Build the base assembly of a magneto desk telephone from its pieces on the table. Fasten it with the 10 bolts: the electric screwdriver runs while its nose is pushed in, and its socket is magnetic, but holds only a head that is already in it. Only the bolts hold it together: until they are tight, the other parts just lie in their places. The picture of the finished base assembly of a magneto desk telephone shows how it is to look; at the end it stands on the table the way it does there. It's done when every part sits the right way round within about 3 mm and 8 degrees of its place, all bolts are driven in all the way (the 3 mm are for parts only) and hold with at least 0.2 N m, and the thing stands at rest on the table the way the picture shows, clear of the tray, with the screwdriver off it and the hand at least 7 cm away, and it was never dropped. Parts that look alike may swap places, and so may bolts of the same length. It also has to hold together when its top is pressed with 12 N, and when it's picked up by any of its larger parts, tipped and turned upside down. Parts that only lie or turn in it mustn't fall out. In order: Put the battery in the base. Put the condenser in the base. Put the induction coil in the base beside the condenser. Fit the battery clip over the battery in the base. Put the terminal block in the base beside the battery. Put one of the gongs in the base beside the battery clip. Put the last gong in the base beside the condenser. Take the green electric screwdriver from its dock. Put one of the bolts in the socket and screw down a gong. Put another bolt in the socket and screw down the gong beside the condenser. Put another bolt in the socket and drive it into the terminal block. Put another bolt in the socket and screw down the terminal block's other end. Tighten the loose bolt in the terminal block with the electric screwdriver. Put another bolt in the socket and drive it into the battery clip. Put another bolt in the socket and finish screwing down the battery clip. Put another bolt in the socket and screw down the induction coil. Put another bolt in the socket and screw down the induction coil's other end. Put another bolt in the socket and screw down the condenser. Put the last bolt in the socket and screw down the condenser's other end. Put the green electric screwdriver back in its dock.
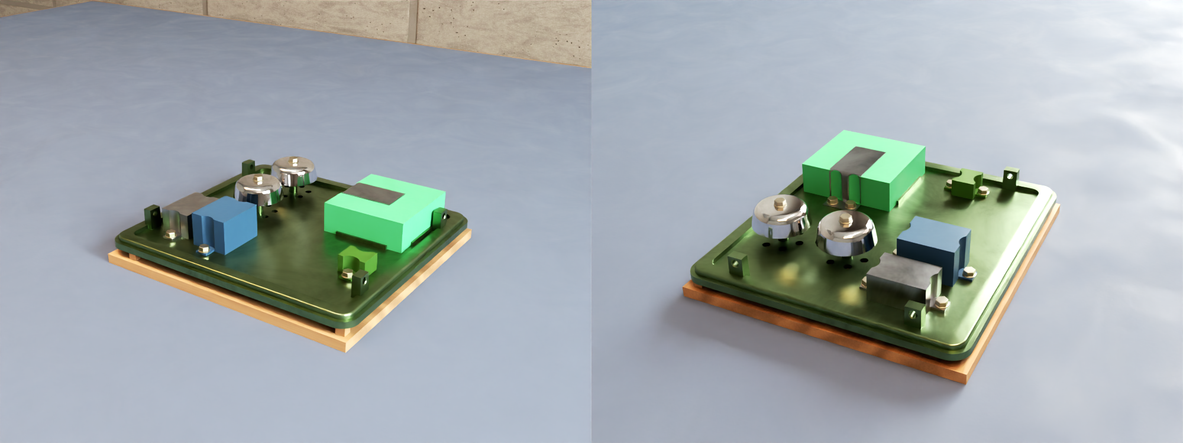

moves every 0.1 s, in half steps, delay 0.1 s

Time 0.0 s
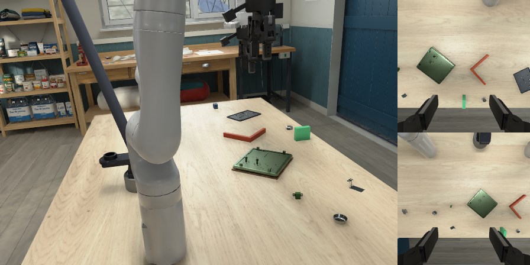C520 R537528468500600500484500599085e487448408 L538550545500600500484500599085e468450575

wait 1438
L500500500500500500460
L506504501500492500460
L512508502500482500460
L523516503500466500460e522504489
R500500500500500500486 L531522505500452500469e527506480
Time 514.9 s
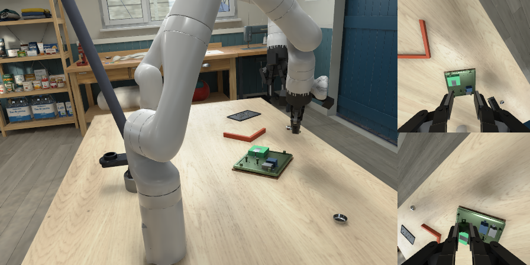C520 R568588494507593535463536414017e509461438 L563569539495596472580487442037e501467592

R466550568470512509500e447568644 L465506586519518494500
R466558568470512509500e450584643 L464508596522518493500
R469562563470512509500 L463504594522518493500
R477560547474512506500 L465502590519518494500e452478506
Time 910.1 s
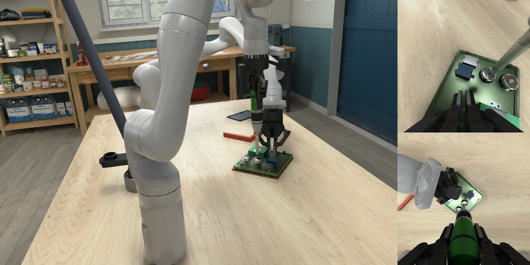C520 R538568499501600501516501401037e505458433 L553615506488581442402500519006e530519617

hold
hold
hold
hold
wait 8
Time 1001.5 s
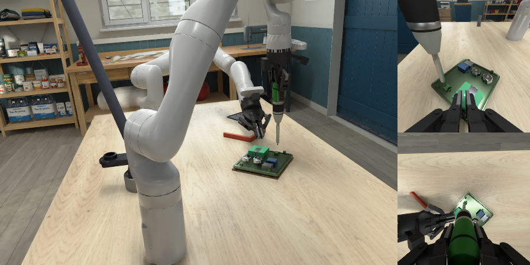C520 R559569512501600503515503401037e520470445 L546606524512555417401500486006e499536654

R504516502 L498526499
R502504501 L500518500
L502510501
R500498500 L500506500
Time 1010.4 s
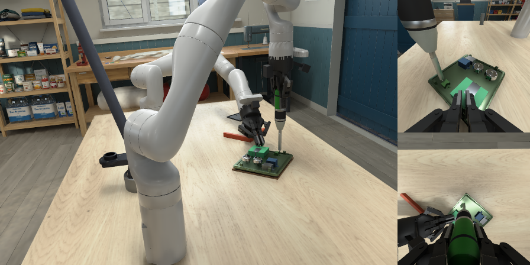C520 R560573513501600501515501401037e521471447 L545611523513554417401500484006e499539654

hold
hold
hold
hold
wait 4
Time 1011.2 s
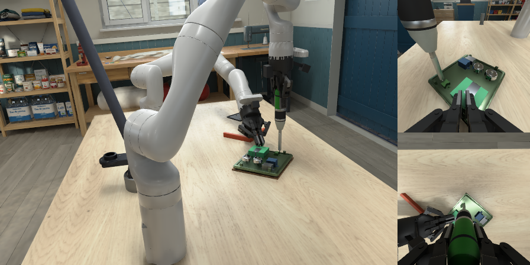C520 R560573513501600501515501401037e521471447 L545611523513554417401500484006e499539654

hold
hold
hold
hold
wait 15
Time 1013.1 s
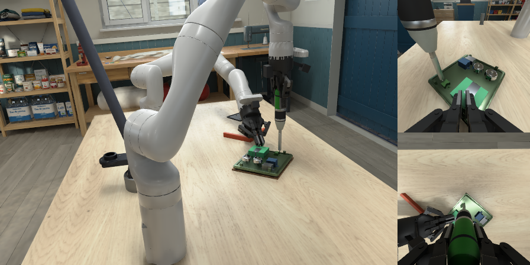C520 R560573513501600501515501401037e521471447 L545611523513554417401500484006e499539654

hold
hold
hold
hold
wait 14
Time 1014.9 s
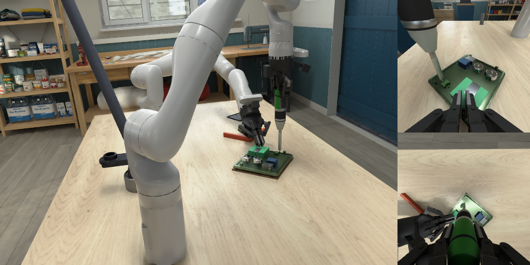C520 R560573513501600501515501401037e521471447 L545611523513554417401500484006e499539654

hold
hold
hold
hold
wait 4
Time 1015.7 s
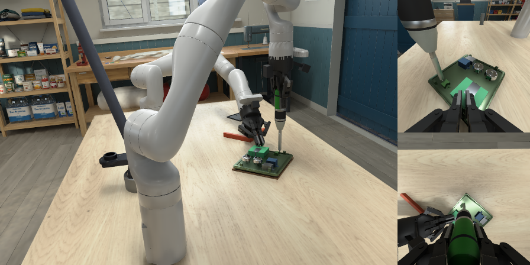C520 R560573513501600501515501401037e521471447 L545611523513554417401500484006e499539654

hold
hold
hold
hold
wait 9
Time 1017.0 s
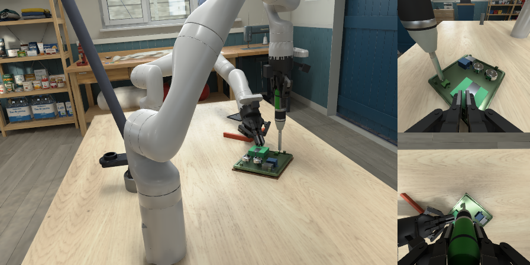C520 R560573513501600501515501401037e521471447 L545611523513554417401500484006e499539654

hold
hold
hold
hold
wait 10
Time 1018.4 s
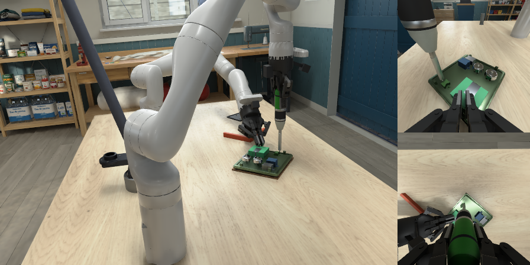C520 R560573513501600501515501401037e521471447 L545611523513554417401500484006e499539654

hold
hold
hold
hold
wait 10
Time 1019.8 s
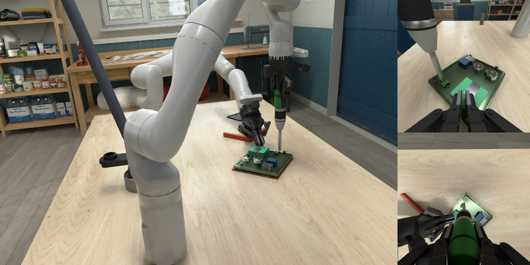C520 R560573513501600501515501401037e521471447 L545611523513554417401500484006e499539654

hold
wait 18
R500498500
R500500500
R500502500
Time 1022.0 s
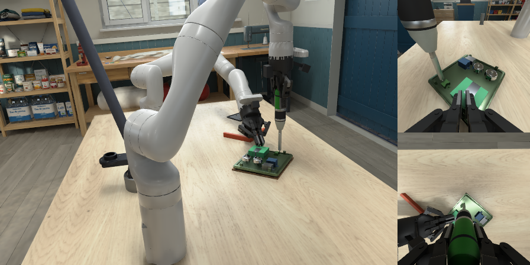C520 R560573513501600501515501401037e521471447 L545611523513554417401500484006e499539654

R500506500
R501506498
R501506498
R503504499
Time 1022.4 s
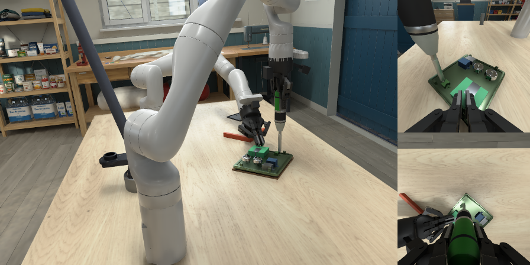C520 R560574512501600501515501401037e521471447 L545611523513554417401500484006e499539654

R500504500
R500504500
R500502500
R500502500
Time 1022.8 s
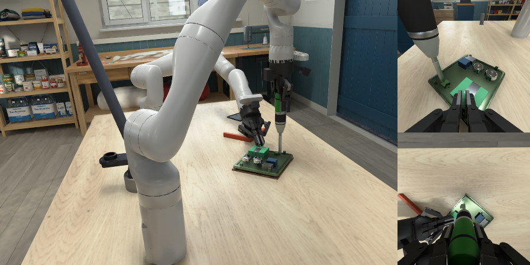C520 R561576512501600501515501401037e521472447 L545611523513554417401500484006e499539654

R498500499
hold
hold
hold
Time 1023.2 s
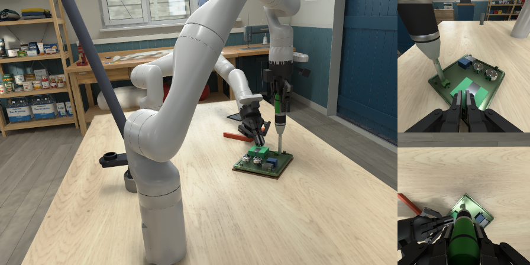C520 R560576512501600501515501401037e521472447 L545611523513554417401500484006e499539654

hold
hold
hold
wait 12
R500500500
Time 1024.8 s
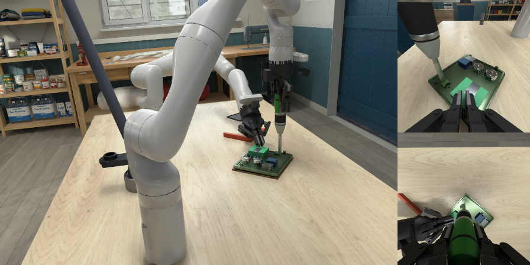C520 R560576512501600501515501401037e521472447 L545611523513554417401500484006e499539654

R499502502
R501502503
R502500505
R504498502
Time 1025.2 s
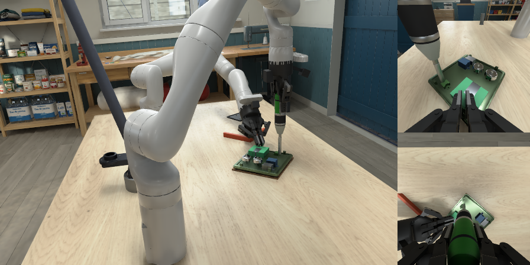C520 R560576513501600501515501401037e521472448 L545611523513554417401500484006e499539654

R504498497
R501500494
L500508500
R497500496
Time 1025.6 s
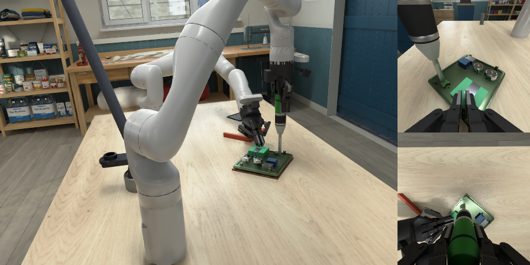C520 R561576512500600502515502401037e522472447 L545611523513554417401500484006e499539654

R496500498
R496500500
R496500503
R498500504
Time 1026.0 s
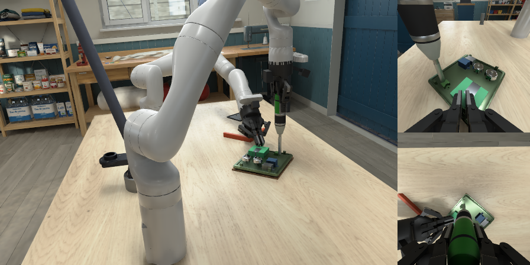C520 R560576512501600502515501401037e521471447 L545611523513554417401500484006e499539654

R500500504
R504500502
hold
R501500498
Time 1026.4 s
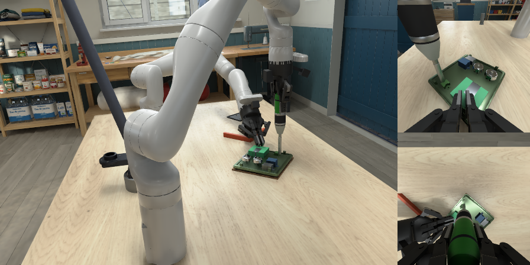C520 R560576513500600501515500401037e522472448 L545611523513554417401500484006e499539654

hold
hold
hold
hold
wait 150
